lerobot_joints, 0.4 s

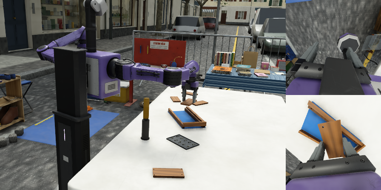R joints 94 89 86 105 55 108 -24, 434 -474 884, 0 -1 -100, 8 -100 1, 58. L joints 133 90 74 111 35 153 141, 385 445 1044, 0 1 -100, 5 -100 -1, 94. Torso joints 680. Base. Camera -1096 -1224 1392, 78 57 -28, 60 -80 3
{"right_j1.pos": 93.9, "right_j2.pos": 89.0, "right_j3.pos": 85.7, "right_j4.pos": 104.5, "right_j5.pos": 55.2, "right_j6.pos": 108.4, "right_j7.pos": -23.8, "right_grip.pos": 62, "left_j1.pos": 132.6, "left_j2.pos": 90.2, "left_j3.pos": 73.9, "left_j4.pos": 111.3, "left_j5.pos": 35.3, "left_j6.pos": 153.5, "left_j7.pos": 141.5, "left_grip.pos": 100, "t1.pos": 680.5, "forward.pos": 0.0, "left.pos": 0.0, "turn_left.pos": 0.0}

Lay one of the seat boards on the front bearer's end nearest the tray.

{"right_j1.pos": 93.8, "right_j2.pos": 94.0, "right_j3.pos": 85.0, "right_j4.pos": 106.1, "right_j5.pos": 55.2, "right_j6.pos": 107.7, "right_j7.pos": -24.4, "right_grip.pos": 51, "left_j1.pos": 137.2, "left_j2.pos": 85.8, "left_j3.pos": 66.1, "left_j4.pos": 110.0, "left_j5.pos": 44.6, "left_j6.pos": 143.7, "left_j7.pos": 149.2, "left_grip.pos": 100, "t1.pos": 687.4, "forward.pos": 0.0, "left.pos": 0.0, "turn_left.pos": 0.1}
